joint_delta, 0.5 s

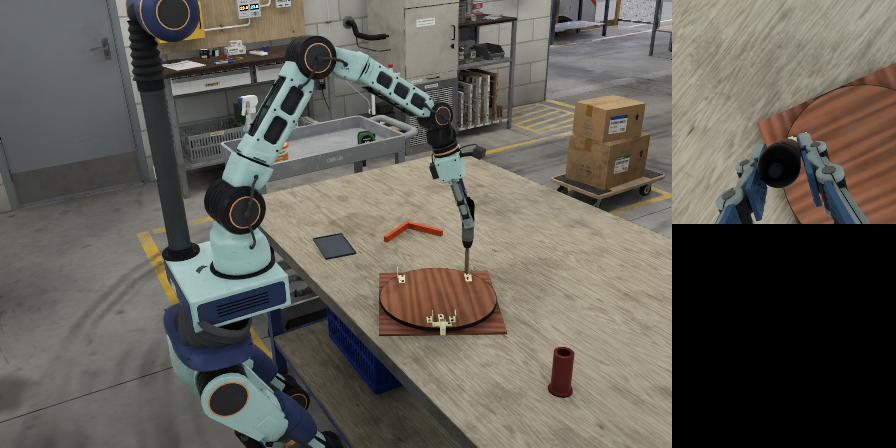R joints -7 32 -10 95 -7 40 42, 618 -57 951, 25 -18 -95, -62 -78 -1, 30. Torso joints 331. Base. Camera -314 -1274 1635, 38 83 -41, 90 -44 -6

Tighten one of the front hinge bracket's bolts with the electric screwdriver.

R500508500501500492501485 B500500500
